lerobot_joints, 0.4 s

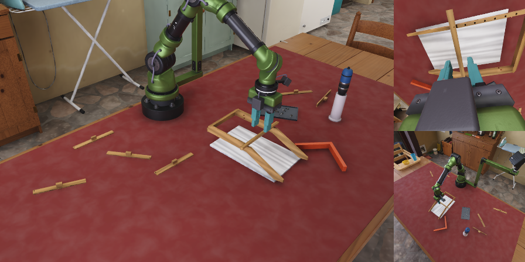R joints -15 27 -11 95 -13 68 71, 441 55 120, 1 0 -100, -100 -5 -1, 36. Camera 985 -755 771, -59 56 -58, 69 73 1
{"j1.pos": -15.2, "j2.pos": 27.5, "j3.pos": -10.6, "j4.pos": 94.9, "j5.pos": -12.8, "j6.pos": 68.3, "j7.pos": 71.2, "grip.pos": 38}

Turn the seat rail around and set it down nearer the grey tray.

{"j1.pos": -15.0, "j2.pos": 29.9, "j3.pos": -10.3, "j4.pos": 97.4, "j5.pos": -10.3, "j6.pos": 62.4, "j7.pos": 72.6, "grip.pos": 38}
